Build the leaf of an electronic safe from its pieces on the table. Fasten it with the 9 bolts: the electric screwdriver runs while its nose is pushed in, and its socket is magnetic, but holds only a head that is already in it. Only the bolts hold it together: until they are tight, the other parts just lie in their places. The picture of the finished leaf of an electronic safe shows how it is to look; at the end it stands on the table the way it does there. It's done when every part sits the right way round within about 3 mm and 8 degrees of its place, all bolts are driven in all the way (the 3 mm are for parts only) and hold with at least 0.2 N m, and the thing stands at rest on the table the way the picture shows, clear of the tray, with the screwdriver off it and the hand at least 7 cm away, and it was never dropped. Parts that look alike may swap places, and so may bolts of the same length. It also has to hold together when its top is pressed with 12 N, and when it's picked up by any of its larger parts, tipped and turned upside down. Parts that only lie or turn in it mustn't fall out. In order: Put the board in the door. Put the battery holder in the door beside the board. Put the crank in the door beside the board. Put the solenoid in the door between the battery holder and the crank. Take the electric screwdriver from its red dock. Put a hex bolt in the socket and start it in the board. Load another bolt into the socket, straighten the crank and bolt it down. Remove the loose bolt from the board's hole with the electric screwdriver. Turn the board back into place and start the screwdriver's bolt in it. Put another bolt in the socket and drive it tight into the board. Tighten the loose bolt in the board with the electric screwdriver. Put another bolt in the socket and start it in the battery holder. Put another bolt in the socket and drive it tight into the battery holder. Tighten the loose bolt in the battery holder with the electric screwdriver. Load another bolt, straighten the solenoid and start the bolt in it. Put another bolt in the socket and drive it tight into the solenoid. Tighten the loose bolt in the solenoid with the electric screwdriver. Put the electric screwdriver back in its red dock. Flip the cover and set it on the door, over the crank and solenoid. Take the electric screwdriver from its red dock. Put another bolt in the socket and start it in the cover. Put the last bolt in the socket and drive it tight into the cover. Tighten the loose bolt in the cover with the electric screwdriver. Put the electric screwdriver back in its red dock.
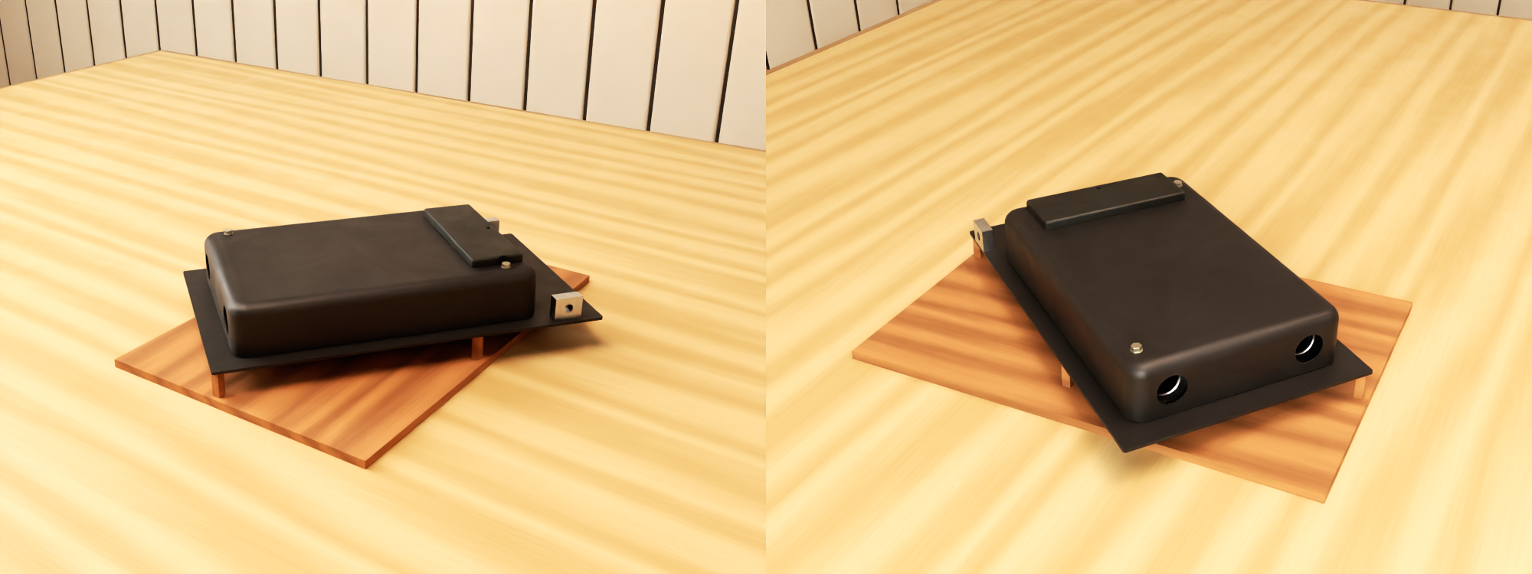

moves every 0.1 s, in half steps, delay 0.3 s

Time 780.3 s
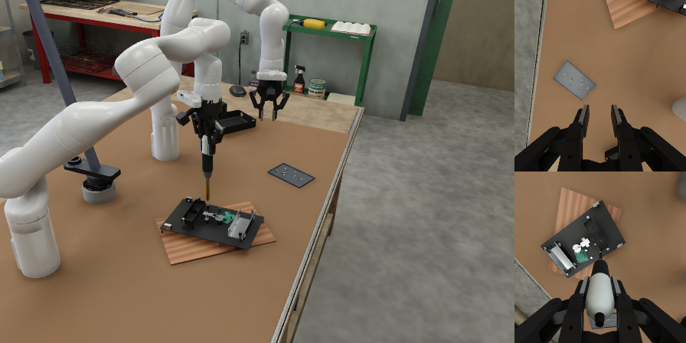C531 R473651526500600498434501575031e453573452 L517650587500600501400500498033e450537611

hold
hold
hold
hold
hold
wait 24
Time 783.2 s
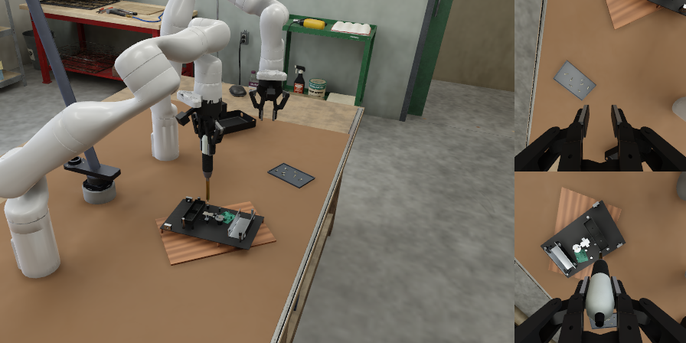C531 R473651526500600498434501575031e453573452 L517650587500600501400500498033e450537611

hold
hold
hold
hold
hold
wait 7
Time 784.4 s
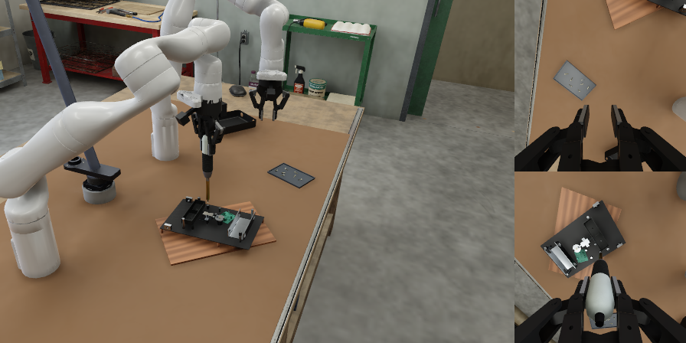C531 R473651526500600498434501575031e453573452 L517650587500600501400500498033e450537611

hold
hold
hold
hold
hold
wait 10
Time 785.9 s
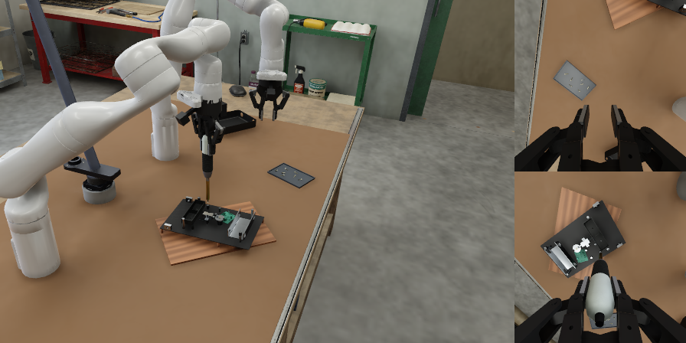C531 R473651526500600498434501575031e453573452 L517650587500600501400500498033e450537611

hold
hold
hold
hold
hold
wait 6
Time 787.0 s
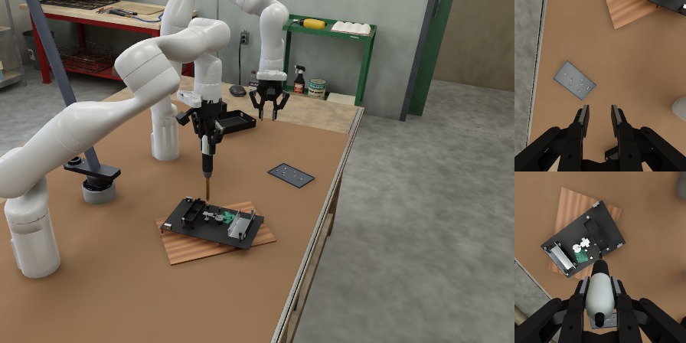C531 R473651526500600498434501575031e453573452 L517650587500600501400500498033e450537611

hold
hold
hold
hold
hold
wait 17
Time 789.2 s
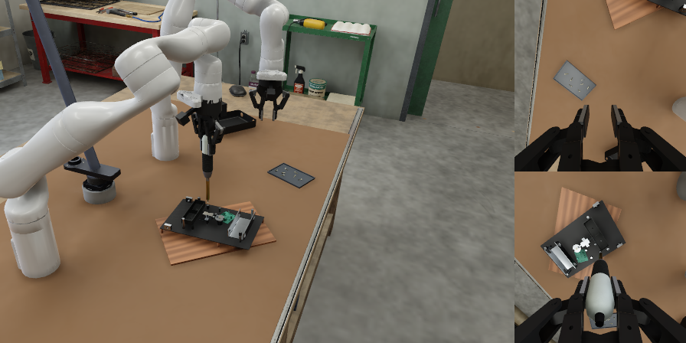C531 R473651526500600498434501575031e453573452 L517650587500600501400500498033e450537611

hold
hold
hold
hold
hold
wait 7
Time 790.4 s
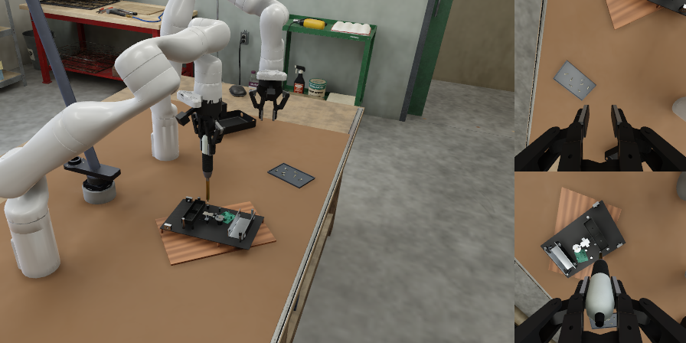C531 R473651526500600498434501575031e453573452 L517650587500600501400500498033e450537611

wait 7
R500492500
R500486500
R500474498500504500500
R499468494500510500500
R498468484500524500500
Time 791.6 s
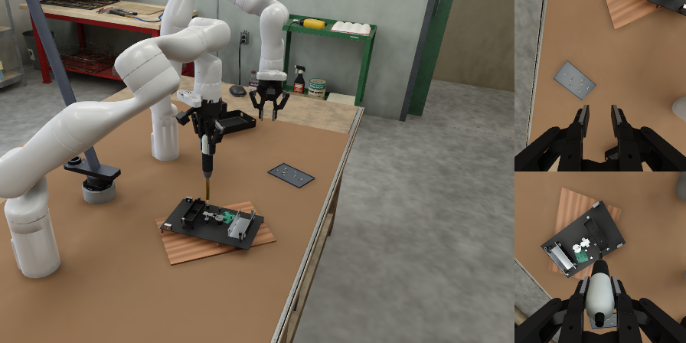C531 R473650526500600498434501575031e453573452 L517650587500600501400500498033e450537611

R494472473500540500500
R491478462500556500500e451454473
R488486456500566500500e424432480
R488490450500572500500e405420489
R491490448502574500500e409432490
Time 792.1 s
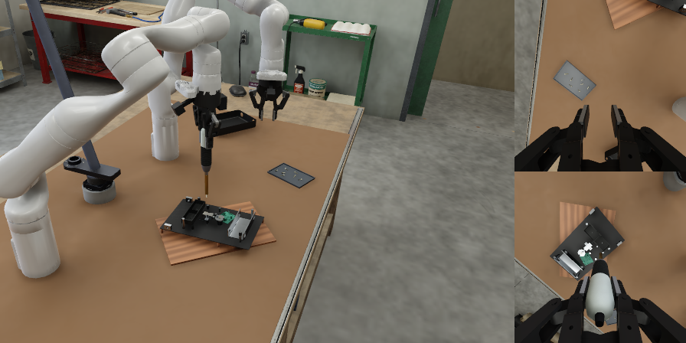C531 R472643522499600498452501588031e448568450 L517650587500600501400500498033e450537611

R491490448502576498500
R491492446500576498500
R491490448500574500500
R491490448500574500500
R491492448500574500500 L498500498
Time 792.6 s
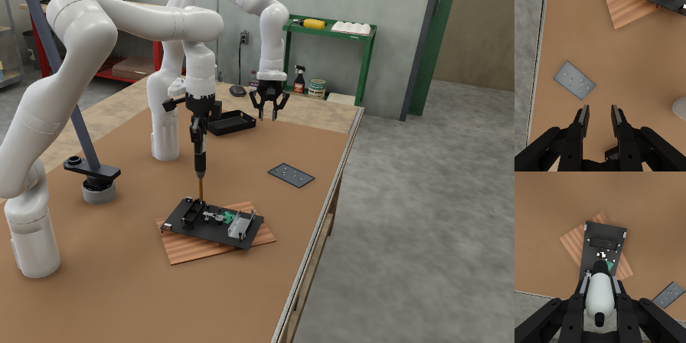C531 R470641509499600500517501599031e428551446 L517650587500600501400500498033e450537611

R491492448500574498500 L497502494500502500478
R489492446498574500500 L491508479500506500500
R489492448500574500500 L483516461500510500500
R488492450500574500500 L472524440500514500500
R488492450498574500500 L463530427500518500500
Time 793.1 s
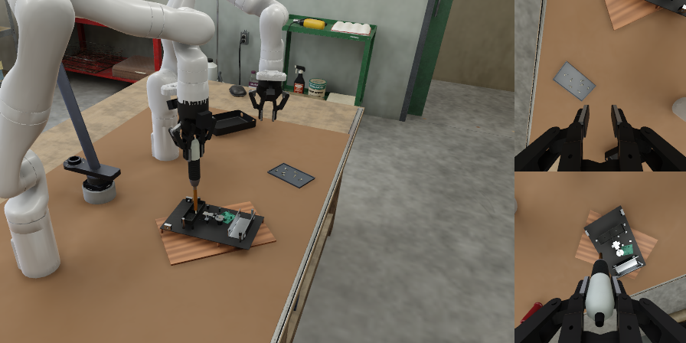C531 R467640495499600500575500566031e412543444 L517650586500600501400500498032e450537611

R488492452498572500500 L459534416500520500500
R490494454498574500500 L461536412500522498500
R490496456500574498500 L458534408500522498500
R490494456500574498500 L458534408500522500500
R490494456500574500500 L458534408500522500500
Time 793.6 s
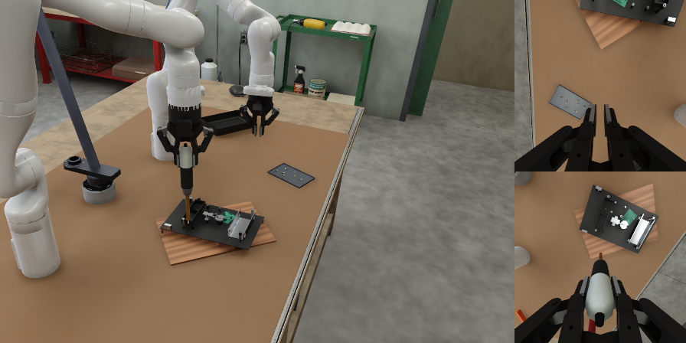C531 R464638482499600500600501504031e398538447 L509658569500600501401500513011e451538606

R489494458500574500500 L460536410500522500500
R489496458498574500500 L458536410498522500500
R490494456498574500500 L458534410498522500500
R489496458500572500500 L460534410498522500500
R491494459500570500500 L461536414500522498500
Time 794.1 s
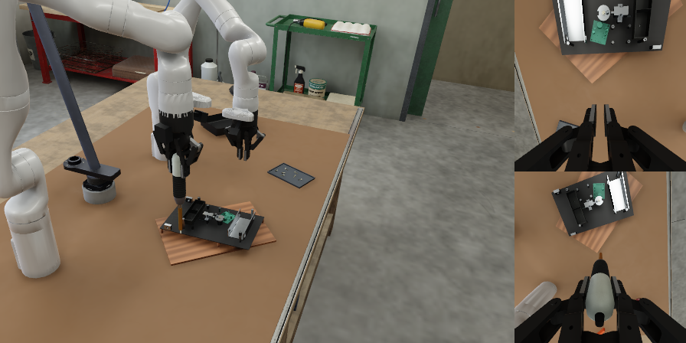C531 R462637471500600500580500440031e389536450 L498667544501600501406500533011e456542595

R491494460500572500500 L467538427500518498500
R492494457498574500500e488498517 L470540438498516500500
R490494456498574500500e487496522 L481544459498510500500
R489496458500574500500 L487548476500506500500
R489496462500568500500e492498515 L497546490
